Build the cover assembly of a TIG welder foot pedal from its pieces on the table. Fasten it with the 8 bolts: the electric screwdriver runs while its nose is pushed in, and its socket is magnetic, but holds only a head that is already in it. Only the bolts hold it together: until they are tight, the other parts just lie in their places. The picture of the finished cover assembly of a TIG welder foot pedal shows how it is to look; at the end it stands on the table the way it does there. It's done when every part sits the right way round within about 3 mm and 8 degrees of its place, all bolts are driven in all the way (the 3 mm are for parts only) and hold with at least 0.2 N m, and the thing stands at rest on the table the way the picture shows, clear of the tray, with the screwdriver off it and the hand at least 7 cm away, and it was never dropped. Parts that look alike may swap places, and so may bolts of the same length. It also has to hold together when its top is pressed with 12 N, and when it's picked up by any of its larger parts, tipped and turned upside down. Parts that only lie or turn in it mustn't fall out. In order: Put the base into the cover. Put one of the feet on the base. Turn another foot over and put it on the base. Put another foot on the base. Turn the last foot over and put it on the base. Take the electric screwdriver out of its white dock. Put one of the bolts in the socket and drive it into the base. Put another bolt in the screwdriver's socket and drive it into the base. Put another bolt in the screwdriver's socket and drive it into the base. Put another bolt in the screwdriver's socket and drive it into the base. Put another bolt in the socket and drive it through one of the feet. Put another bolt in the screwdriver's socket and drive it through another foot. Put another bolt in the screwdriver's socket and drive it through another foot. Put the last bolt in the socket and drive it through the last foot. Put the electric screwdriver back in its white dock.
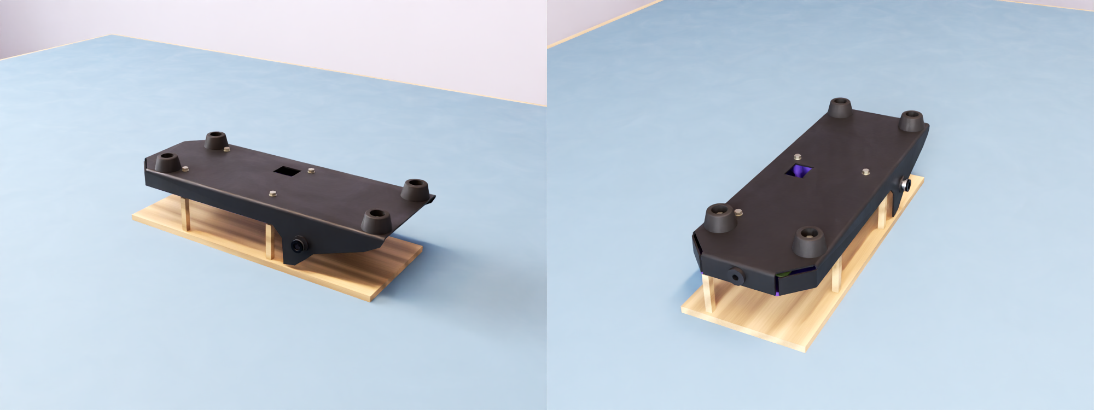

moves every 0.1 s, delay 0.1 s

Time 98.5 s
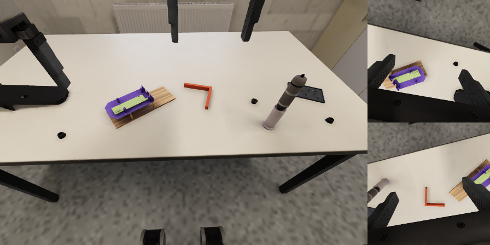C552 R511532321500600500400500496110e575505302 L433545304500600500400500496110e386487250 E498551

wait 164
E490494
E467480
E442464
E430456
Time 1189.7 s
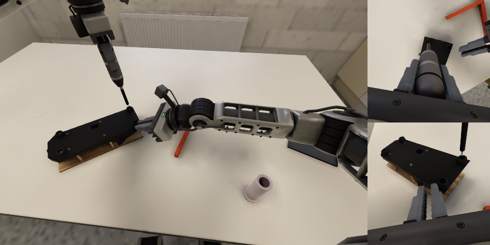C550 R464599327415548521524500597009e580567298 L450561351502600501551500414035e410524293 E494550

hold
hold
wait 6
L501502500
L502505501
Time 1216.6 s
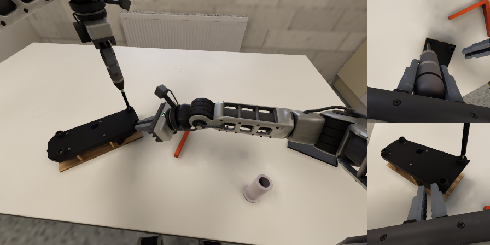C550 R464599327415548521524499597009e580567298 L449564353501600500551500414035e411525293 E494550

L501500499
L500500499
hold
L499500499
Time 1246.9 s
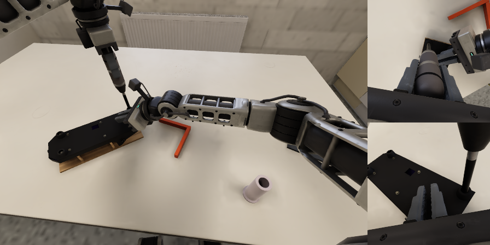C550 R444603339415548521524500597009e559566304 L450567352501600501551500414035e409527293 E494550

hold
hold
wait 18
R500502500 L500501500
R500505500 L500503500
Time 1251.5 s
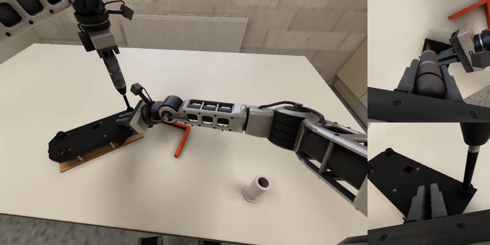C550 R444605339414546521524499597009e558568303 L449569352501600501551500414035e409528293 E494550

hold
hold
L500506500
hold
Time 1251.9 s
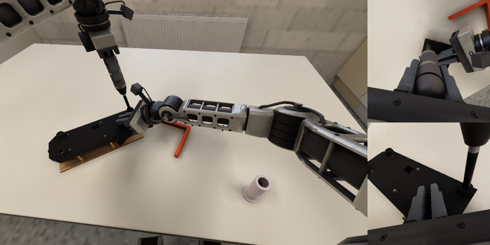C550 R444605339414546521524499597009e558568303 L449569352501600501551500414035e409528293 E494550

hold
L499507501
hold
hold
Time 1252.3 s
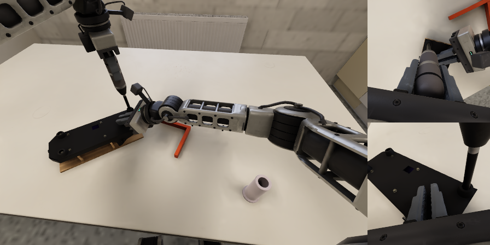C550 R444605339414546521524499597009e558568303 L449569352501600501551501414035e409528293 E494550

hold
hold
hold
hold
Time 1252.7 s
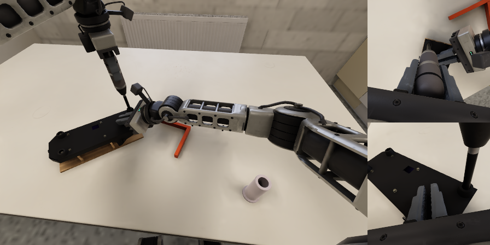C550 R444605339414546521524499597009e558568303 L449569352501600501551500414035e409528293 E494550

L500507501
hold
hold
hold
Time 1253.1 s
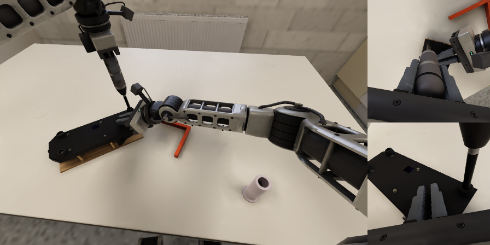C550 R444605339414546521524499597009e558568303 L449570352501600501551500414035e409528293 E494550

hold
hold
hold
hold
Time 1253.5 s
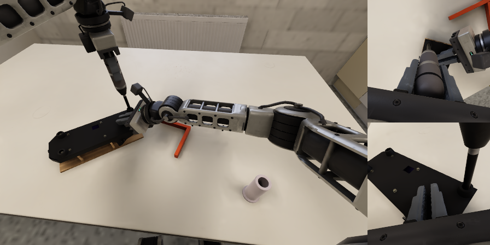C550 R444605339414546521524499597009e558568303 L449570352501600501551500414035e409528293 E494550

hold
hold
hold
hold
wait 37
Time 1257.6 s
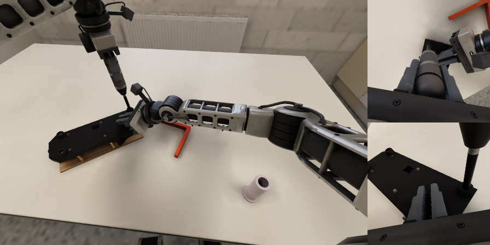C550 R444605339414546521524499597009e558568303 L449570352501600501551500414035e409528293 E494550

hold
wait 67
L499505500
L499502500
L499498501
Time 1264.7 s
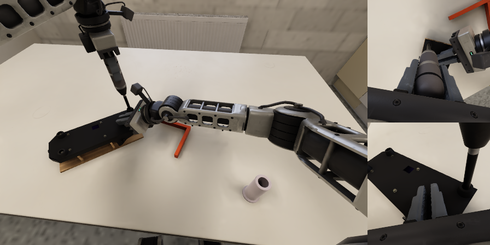C550 R444605339414546521524499597009e558568303 L449569352501600502551501414035e409528293 E494550

L500496501
L500493501
L500488500
R504507499 L499483500500499499500
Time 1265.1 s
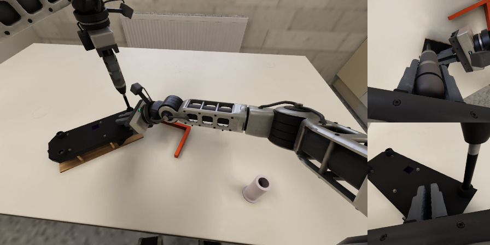C550 R444605339414546521524499597009e558568302 L449566352502600501551500414035e410526293 E494550

R509500498 L498484500500496498500
R514494498496502497500 L497484498500491496500
R517490497488506498500 L497483494500485494500
R522490497480511498500 L496483490499481493500
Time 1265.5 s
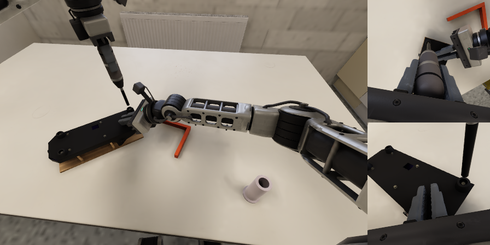C550 R449603338416550521527507596009e563568302 L449559351507600501562497421035e407524291 E494550

R532493496475515497500 L497486488499479492500
R543495496474517496500 L499489487498479492500
R550497495474518496500 L501491485497479492500
R553498495474519497500e539493491 L501492484497479491500
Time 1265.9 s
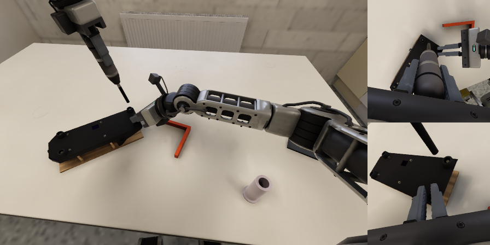C550 R463600336423560519547534581009e576567299 L448555346517599502580488441035e401525287 E494550

R554500495475519497500 L501494484496479491500
R555501495477519496500 L502495484495479491500
R555501495478519496500 L503497484495480492500
R554501495479519497500 L503497484495480491500
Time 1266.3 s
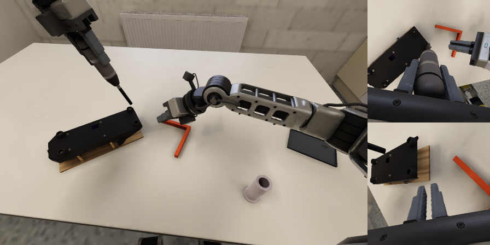C550 R490600334432572517570556544009e592563294 L449553338530595504592473473035e394527281 E494550

R554501495480519496500 L503498483494480491500
R555502496481520496500 L503500483493480491500
R555502496482520496500 L504501484492480491500
R555503495483520496500e529481478 L504502484492481491500
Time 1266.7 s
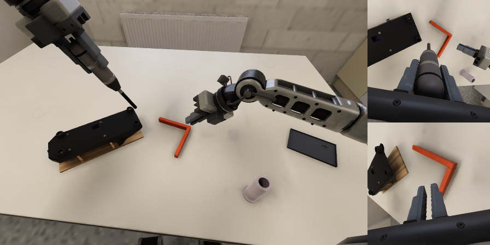C550 R513600332441579515581559505009e606558285 L450553331541591505591459504035e388530275 E494550

R554503495484521496500 L504503485492481491500
R555504495484521495500 L505505485491481491500
R555505496485521495500 L505507486490482491500
R555505496485522495500 L506508486490482490500
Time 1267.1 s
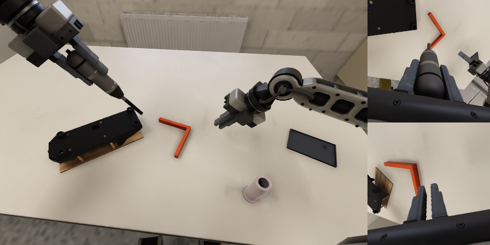C550 R536602330451586512579551466009e617550275 L452556325551586507580450534035e383533268 E494550

R555504496486523495500 L506510488489482490500
R556504496487523495500 L506512490489484491500
R555505496487523495500 L506513493491487492500
R555506496488523495500 L505512496493490494500
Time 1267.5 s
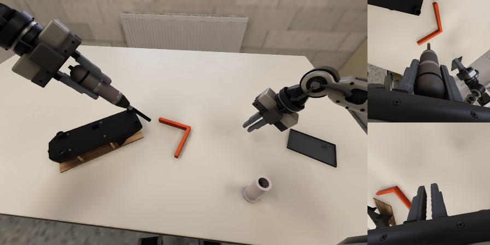C550 R560604328461591510565535432009e623543265 L455561321560580508562448559035e379537262 E494550

R555506496489524494500 L505510499496494497500
R555506496489525494500 L505507500498497499500
R555506496489526494500 L504504500
R555506496490527493500 L501501500500500499500
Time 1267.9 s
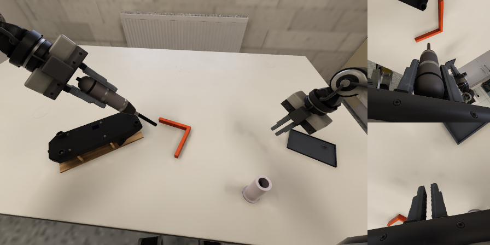C550 R580606327470595508541520411009e626538258 L457564320562578508556449565035e379538262 E494550

R555508496491528493500
R554509496492529492500
R551509496492530492500
R547510496493530492500
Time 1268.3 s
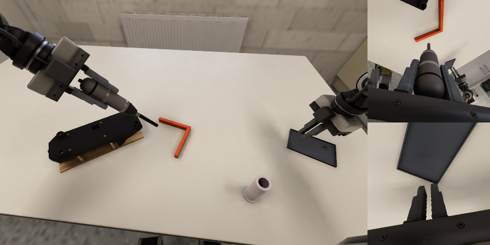C550 R604609325483598505502505400009e627535255 L457564321562578508556449565035e379538261 E494550

R542511497494530491500
R534512497495529492500
R522511498497524493500
R513511499498517494500
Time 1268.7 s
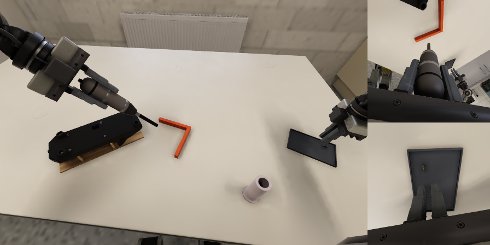C550 R621614324497600501456499410009e627536255 L457564321562578508556449565035e379538261 E494550

R505512500499509496500
R501511500500504499500
hold
hold
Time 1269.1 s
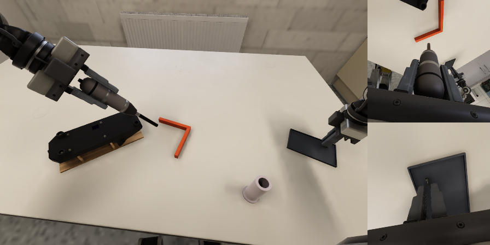C550 R622618324500600500448500415009e627538257 L457564321562578508556449565035e379538261 E494550

hold
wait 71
R500501500
R499504500
R499507500
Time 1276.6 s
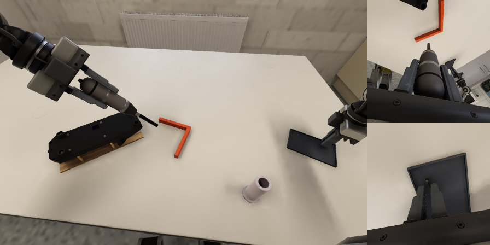C550 R622619324500600500448500415009e627538257 L457564321562578508556449565035e379538261 E494550

R500508500
R500508500
R500506500
R500503500
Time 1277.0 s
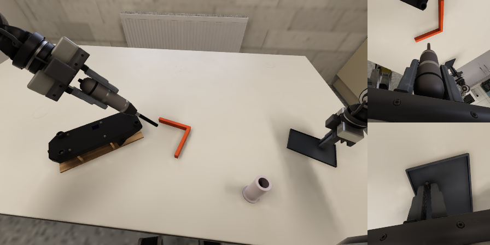C550 R622622324500600500448500415009e626539258 L457564321562578508556449565035e379538261 E494550

R500502500
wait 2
R500501500500500500497
hold
R500501500500500500497
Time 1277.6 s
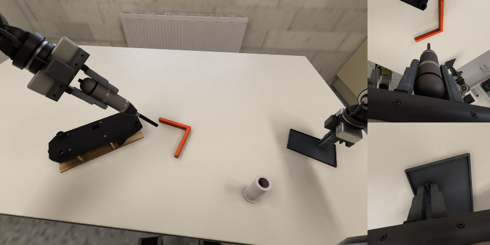C550 R622622324500600500448500415003e626539258 L457564321562578508556449565035e379538261 E494550

hold
hold
R500501499500500500505
hold
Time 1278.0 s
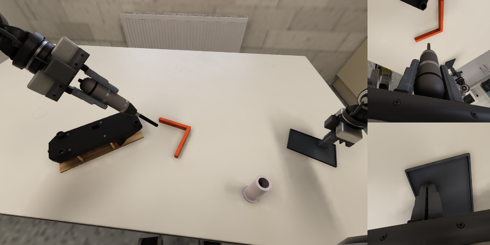C550 R622622324500600500448500415002e626539258 L457564321562578508556449565035e379538261 E494550

hold
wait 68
R500499500500499500492
R500493500500498500500
R499486500500495501500
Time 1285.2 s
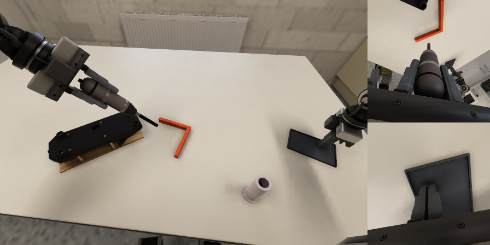C550 R622622324500600500449500414002e626539257 L457564321562578508556449565035e379538261 E494550

R494484500500486503500
R488487500500477505500
R481489500500472505500
R475491500501471506500
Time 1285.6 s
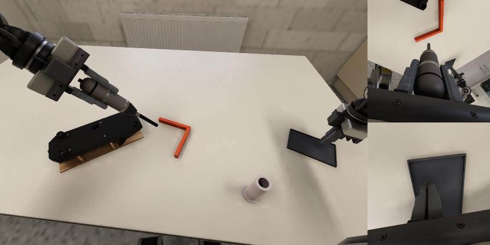C550 R617615324494600499477498403002e627537256 L457564321562578508556449565035e379538261 E494550

R469492500502470506500
R466493500503470507500
R463494501503470507500
R461495500504470507500
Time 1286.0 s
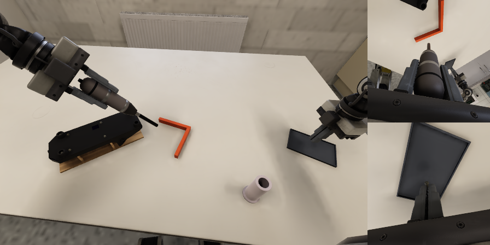C550 R605612324487599499515501401002e627538257 L457564321562578508556449565035e379538261 E494550

R459496500505470507500
R459497500505470506500
R458497500506470506500
R456497500507470507500
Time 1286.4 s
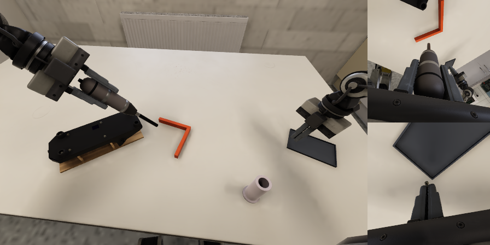C550 R587611324478598498556510418002e625541261 L457564321562578508556449565035e379538261 E494550

R455496500507471507500
R455496501507471507500
R455496501508471507500
R455497500509471508500
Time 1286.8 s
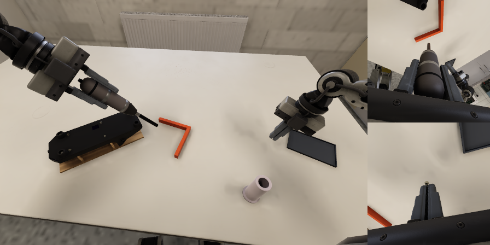C550 R566609324469595496586526456002e622546266 L457564321562578508556449565035e379538261 E494550

R455497500510472508500
R454497500511472507500
R454498501512472507500
R454498501512472507500
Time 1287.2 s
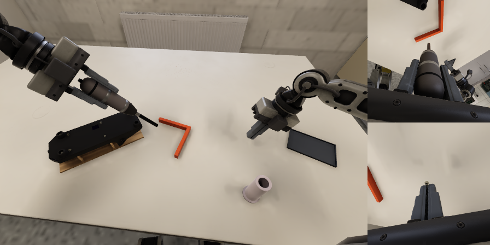C550 R549608324462592496592538495002e617553273 L457564321562578508556449565035e379538261 E494550

R454498500512473508500
R455497500513473508500
R455497500514473508500
R456497500514474507500
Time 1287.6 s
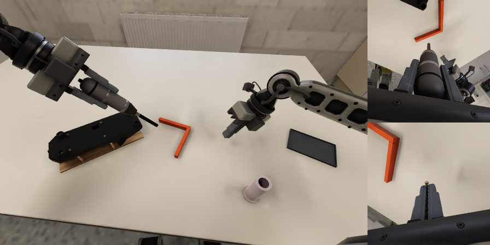C550 R529607324453588495581545539002e608559281 L457564321562578508556449565035e379538261 E494550

R456497499514474507500
R457496499515474508500
R458495500516475508500
R459495500517475508500
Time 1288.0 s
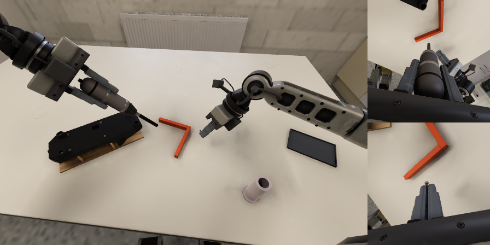C550 R508605324445583494549538578002e599564288 L457564321562578508556449565035e379538261 E494550

R460495500517475508500
R463494500517476508500
R467493500518476508500
R471493499518477508500
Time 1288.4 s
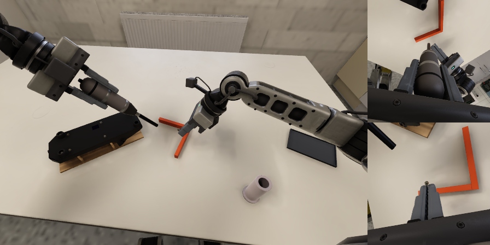C550 R492603324438578493513519597002e589568293 L457564321562578508556449565035e379538261 E494550

R477492499516481507500
R484492500513485506500
R490491500508491504500
R493492500504496502500
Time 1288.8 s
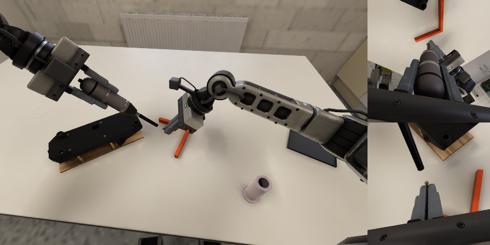C550 R485600324433574493490501600002e585568295 L457564321562578508556449565035e379538261 E494550

R496495499
R499498499
hold
hold
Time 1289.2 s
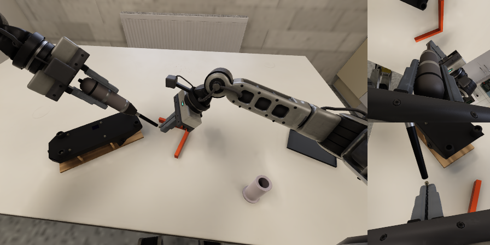C550 R484598324433574493489499599002e584568295 L457564321562578508556449565035e379538261 E494550

hold
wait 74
L502500500504505500500
L504503500509511501500
L504503499512515501500
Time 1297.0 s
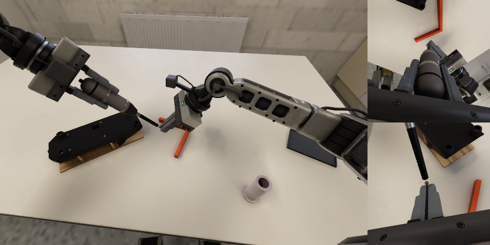C550 R484598324433574493489499599002e584568295 L458565321562578508563444554035e379539262 E494550

L502502499513515501500
L501501500513515501500
L500501500513515501500
L501500500512515501500
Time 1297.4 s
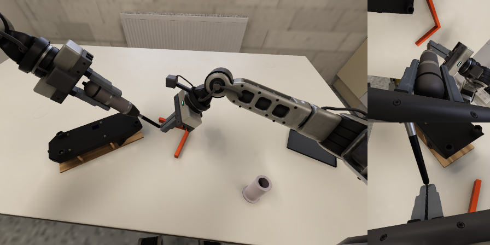C550 R484598324433574493489499599002e584568295 L458566320562578509573438530035e379540262 E494550

L502500499512515501500
L501500499512515501500
L501501498513516500500
L500501499512516500500
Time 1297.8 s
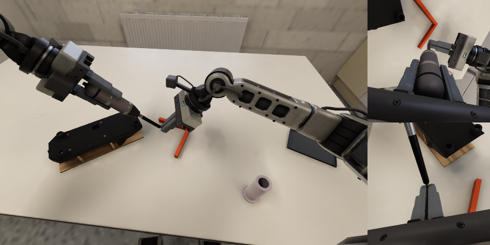C550 R484598324433574493489499599002e584568295 L458567320563577509578437498035e379541261 E494550

L500501499512515501500
L500501500512515501500
L500501500512516501500
L500501501512516501500
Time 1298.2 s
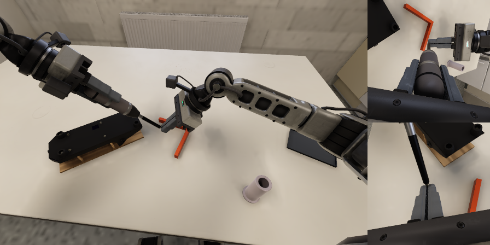C550 R484599324433574493489499599002e584568295 L458567320563577509576441473035e379542261 E494550

L500500500512515501500
L501500500512515501500
L501500500512515501500
L501500500512515501500
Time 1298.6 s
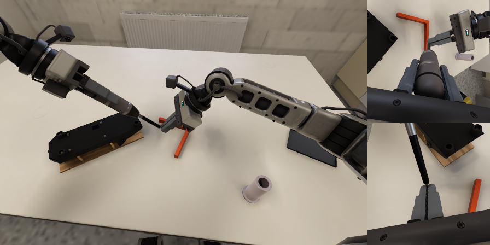C550 R484598324433574493489499599002e584568295 L458567321564576508566451443035e380544261 E494550

L501500499513515501500
L501500499513516501500
L500500499512516501500
L500500500512515501500
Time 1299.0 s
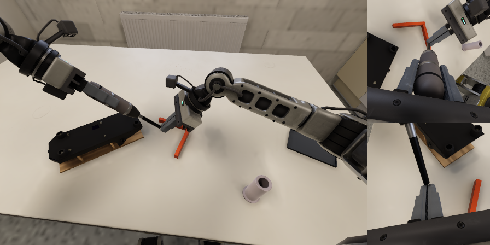C550 R484598324433574493489499599001e584568295 L458567320564576508554463424035e380545261 E494550

L500501500512515501500
L500500500508510501500
L501500500503504500500
hold
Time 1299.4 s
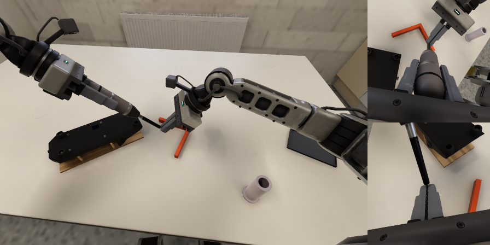C550 R484598324433574493489499599002e584568295 L458567321564576508542474413035e380545261 E494550

hold
Le506516503
hold
hold
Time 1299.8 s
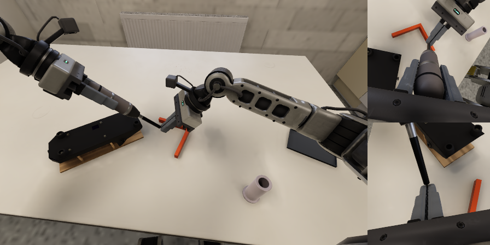C550 R484598324433574493489499599002e584568295 L458567320564576508542474413035e381549262 E494550

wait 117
R499500500500500500514
R499500500500500500508
hold
hold
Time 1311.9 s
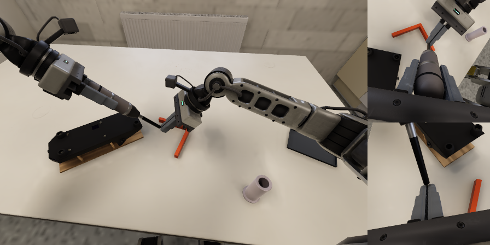C550 R484598324433574493489499599002e584568296 L458567321564576508543474413035e381549262 E494550

hold
hold
hold
hold
